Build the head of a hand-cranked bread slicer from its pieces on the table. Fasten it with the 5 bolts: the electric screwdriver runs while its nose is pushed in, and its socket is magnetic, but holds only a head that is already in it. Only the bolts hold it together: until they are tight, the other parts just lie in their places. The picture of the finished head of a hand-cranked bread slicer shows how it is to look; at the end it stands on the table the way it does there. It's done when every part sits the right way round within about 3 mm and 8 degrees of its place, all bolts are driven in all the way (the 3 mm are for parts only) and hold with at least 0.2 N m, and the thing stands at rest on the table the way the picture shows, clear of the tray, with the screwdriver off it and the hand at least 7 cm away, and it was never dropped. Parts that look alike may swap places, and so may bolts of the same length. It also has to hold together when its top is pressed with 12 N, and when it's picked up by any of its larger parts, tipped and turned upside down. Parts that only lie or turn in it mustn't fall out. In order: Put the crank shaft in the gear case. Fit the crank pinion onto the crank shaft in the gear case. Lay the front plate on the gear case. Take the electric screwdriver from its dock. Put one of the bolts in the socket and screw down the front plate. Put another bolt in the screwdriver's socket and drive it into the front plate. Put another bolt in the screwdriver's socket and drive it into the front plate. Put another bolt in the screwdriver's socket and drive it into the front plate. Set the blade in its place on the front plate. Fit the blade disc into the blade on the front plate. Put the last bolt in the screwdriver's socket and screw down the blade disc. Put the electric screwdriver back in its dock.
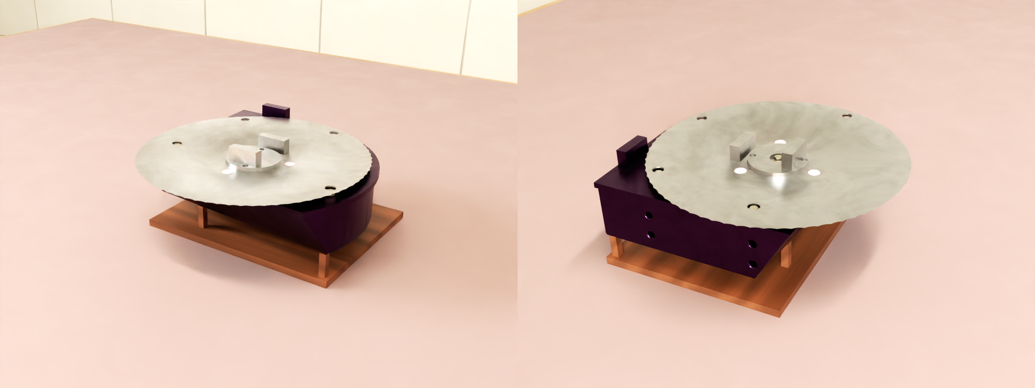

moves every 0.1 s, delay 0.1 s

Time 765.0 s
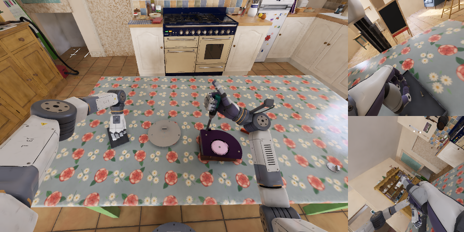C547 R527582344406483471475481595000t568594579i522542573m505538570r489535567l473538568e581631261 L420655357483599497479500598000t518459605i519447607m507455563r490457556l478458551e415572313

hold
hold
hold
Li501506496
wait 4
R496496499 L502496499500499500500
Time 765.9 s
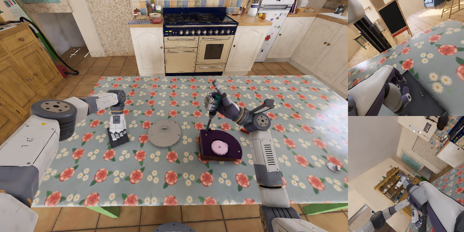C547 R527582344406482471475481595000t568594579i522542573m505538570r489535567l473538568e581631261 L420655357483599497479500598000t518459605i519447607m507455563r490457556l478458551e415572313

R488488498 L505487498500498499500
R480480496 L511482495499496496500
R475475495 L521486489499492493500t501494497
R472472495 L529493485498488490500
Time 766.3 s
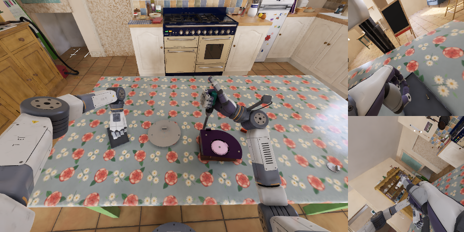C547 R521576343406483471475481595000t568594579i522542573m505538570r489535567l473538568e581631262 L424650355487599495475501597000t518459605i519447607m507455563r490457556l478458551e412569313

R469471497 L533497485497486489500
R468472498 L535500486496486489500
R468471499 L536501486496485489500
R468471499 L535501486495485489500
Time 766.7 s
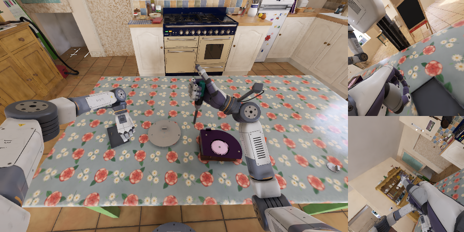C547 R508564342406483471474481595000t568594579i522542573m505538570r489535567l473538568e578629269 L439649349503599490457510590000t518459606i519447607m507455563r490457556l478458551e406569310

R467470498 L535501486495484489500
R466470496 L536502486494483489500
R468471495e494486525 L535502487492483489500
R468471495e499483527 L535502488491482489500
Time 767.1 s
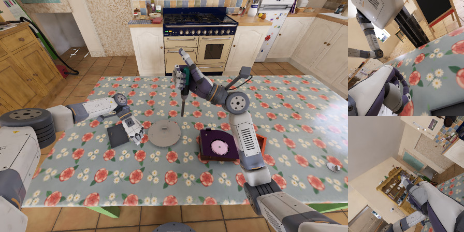C547 R494552341406482471474481595000t568594579i522542573m505538570r489535567l473538568e574625279 L455649343521597485440525576000t518459606i519447607m507455563r490457556l478458551e402574306

R469471497e500479529 L534502490490481489500
R468471498e501475531 L533501491488481489500
R470474498e499474529 L531499492488481489500
R474478498e495479524 L529498493487481490500
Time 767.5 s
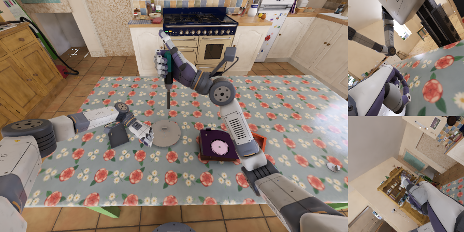C547 R481540340406483471474481595000t567594579i522542573m505538569r489535567l473538568e573617291 L470649338540589478428546552000t518459606i519447607m507455563r490457556l478458551e400581303

R481482498e496482518 L526498494486482491500
R488488499e500486513 L524497496485482491500
R495495500 L521496498484483491500
R499499500 L519494500483483491500
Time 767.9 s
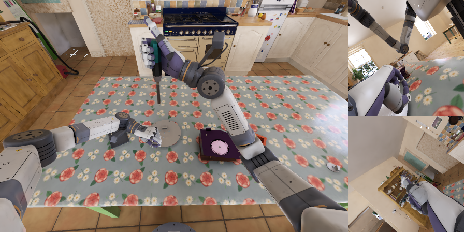C547 R473534339406483471474481595000t567594579i522542573m505538569r489535567l473538568e572609299 L482647336558577474425563520000t518459606i519447607m507455563r490457556l478458551e398587299

L517490502483484491500
R500499499501500499500 L514487503483485492500
L512485503482486492500
L510484503481486492500
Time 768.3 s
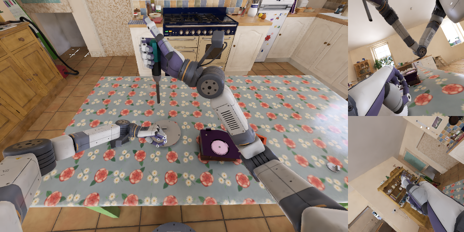C547 R473533339406483471475481595000t567594579i522542573m505538569r489535567l473538568e572608299 L489642337573562470433573487000t518459606i519447607m507455563r490457556l478458551e397593294

L508483505481486492500
L506484506481487492500
L505484507480488492500
L503485506480489492500
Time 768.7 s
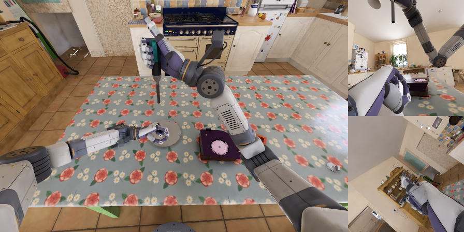C547 R473533339406483471475481595000t567594579i522542573m505538569r489535567l473538568e572608299 L493635339585544470447571454000t518459606i519447607m507455563r490457556l478458551e394596290

L502485507479489492500
L500486507479490492500e493502491
L498486507479490491500
L497487506479491491500
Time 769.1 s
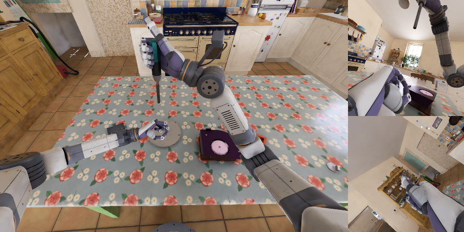C547 R473533339406483471475481595000t567594579i522542573m505538569r489535567l473538568e572608299 L494627343593525473463558427000t518459606i519447607m507455563r490457556l478458551e391598286

L496488505479492491500
L495489505478492491500
L495492505478493491500
L494493506478494491500
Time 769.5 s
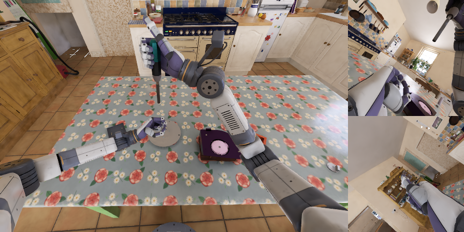C547 R473533339406483471475481595000t567594579i522542573m505538569r489535567l473538568e572608299 L492622345598504480480535408000t518459606i519447607m507455563r490457556l478458551e388599281

L494494506478494491500
L497492505480494492500
L503490503483496493500
L510488501488497495500
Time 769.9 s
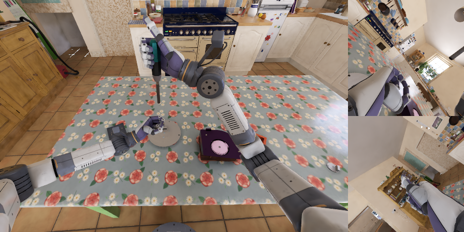C547 R473533339406483471475481595000t567594579i522542573m505538569r489535567l473538568e572608299 L490618348599487489490507401000t518459606i519447607m507455563r490457556l478458551e386600277

L514490499
L513492498
hold
hold
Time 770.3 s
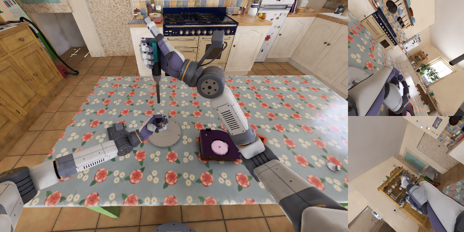C547 R473533339406483471475481595000t567594579i522542573m505538569r489535567l473538568e572608299 L495614348598483492492500400000t518459606i519447607m507455563r490457556l478458551e387602276

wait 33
Lt501494497
hold
hold
hold
hold
hold
hold
hold
hold
hold
hold
hold
hold
hold
hold
hold
hold
hold
hold
hold
hold
R501502500 L500499500500499500500
R503511502500502499500 L500499500500497499500
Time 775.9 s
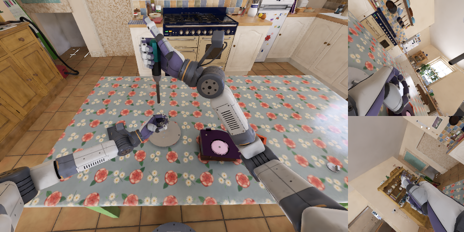C547 R473533339406483471475481595000t567594579i522542573m505538569r489535567l473538568e572608299 L495614348598484492492500400000t518459606i519447607m507455563r490457556l478458551e387602276

R506523505500504498500 L500499499500495499500
R509533508500506498500 L500499499500496500500
R511538509500506497500
R509535507500505498500
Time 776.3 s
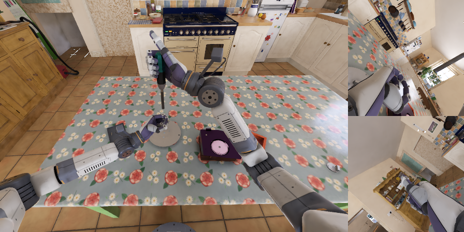C547 R476544342404485478480481596000t567594579i522542573m505538569r489535567l473538568e575613294 L495614348599483497497500400000t518459606i519447607m507455563r490457556l478458551e388606272

R505531504
R501524502500501499500
R500519501
R500510501m500502494
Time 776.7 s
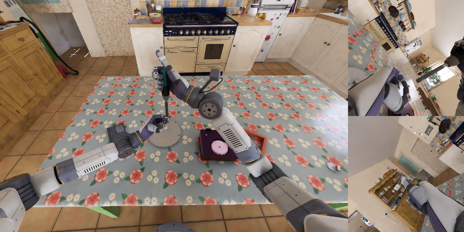C547 R478556344403486481484482597000t567594579i522542573m505538569r489535567l473538568e579617287 L495614348599483497497500400000t518459606i519447607m507455563r490457556l478458551e388606272

hold
hold
R500499499
hold
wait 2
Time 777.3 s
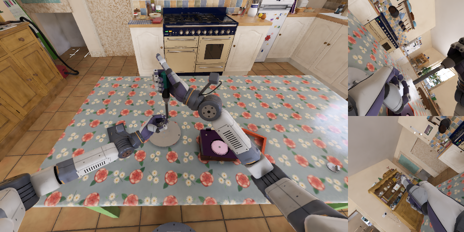C547 R478558344403486481484482597000t567594579i522542573m505538569r489535567l473538568e580618286 L495614348599483497497500400000t518459606i519447607m507455563r490457556l478458551e388606272

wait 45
Lt502494497
hold
hold
L500499500500498500500
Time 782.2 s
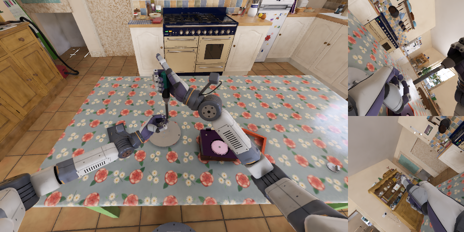C547 R478558344403486481484482597000t567594579i522542573m505538569r489535567l473538568e580618286 L495614348599483497497500400000t519459606i519447607m507455563r490457556l478458551e388606272

L499497500500496500500
L499496499500495500500
L499495499500495500500
L499497499500496500500
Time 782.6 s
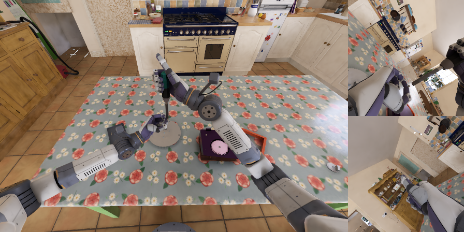C547 R478558344403486481484482597000t567594579i522542573m505538569r489535567l473538568e581618286 L495612348599483503503500400000t519459606i519447607m507455563r490457556l478458551e389609269

L499498500t500494496
hold
hold
hold
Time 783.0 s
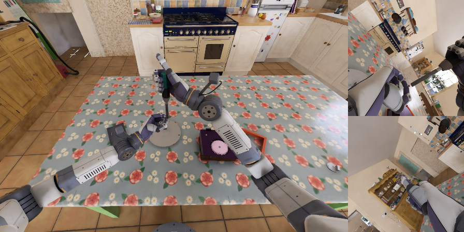C547 R478558344403486481484482597000t567594579i522542573m505538569r489535567l473538568e581618286 L494612348598483505506500400000t519459606i519447607m507455563r490457556l478458551e390612266

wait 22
Lt499494496
hold
hold
hold
hold
hold
hold
hold
hold
hold
hold
hold
hold
Li501505497
hold
hold
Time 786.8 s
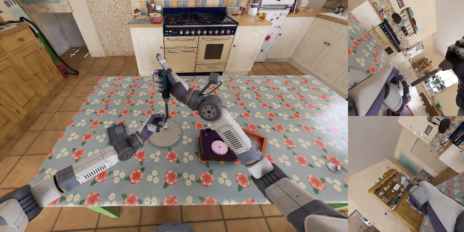C547 R478558344403486481484482597000t567594579i522542573m505538569r489535567l473538568e580618286 L494612348598483505506500400000t519459606i519447607m507455563r490457556l478458551e390612266

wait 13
L500499500500502500500
L500498500500505500500
L500498500500506500500
L500498500500506500500
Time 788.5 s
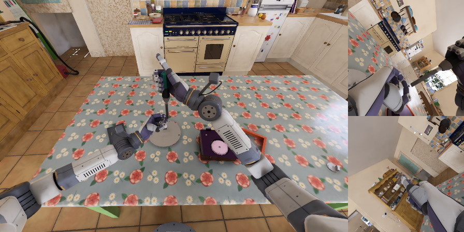C547 R478558344403486481484482597000t567594579i522542573m505538569r489535567l473538568e580618286 L494611348599483502502500400000t519459606i519447607m507455563r490457556l478458551e388609269

L499499500500505500500
L499499500
L500499499
L501498499
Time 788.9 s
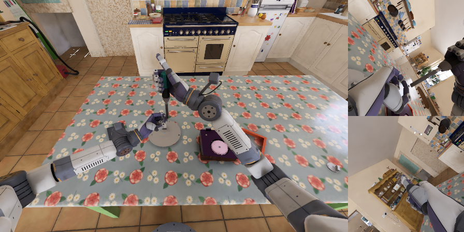C547 R478558344403486481484482597000t567594579i522542573m505538569r489535567l473538568e580618286 L494611348598483496496500400000t519459606i519447607m507455563r490457556l478458551e386603273

hold
hold
L500499500
L501498499
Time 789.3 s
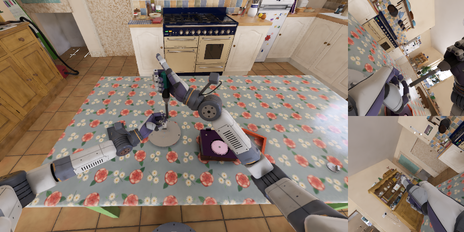C547 R478558344403486481484482597000t567594579i522542573m505538569r489535567l473538568e580618286 L494610348598483496496500400000t519459606i519447607m507455563r490457556l478458551e386603273

hold
hold
hold
hold
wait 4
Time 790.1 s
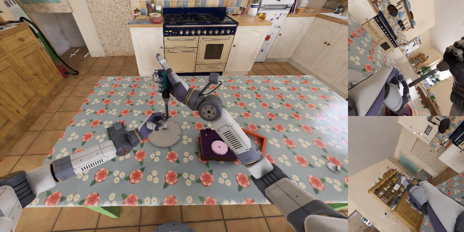C547 R478558344403486481484482597000t567594579i522542573m505538569r489535567l473538568e580618286 L495610348598483496496500400000t518459606i519447607m507455563r490457556l478458551e386603273

hold
hold
hold
hold
hold
Lt500493496
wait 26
L500499501500503500500
L500499501500507500500
L500499502500509500500
Ri500500496 L500500502500509500500
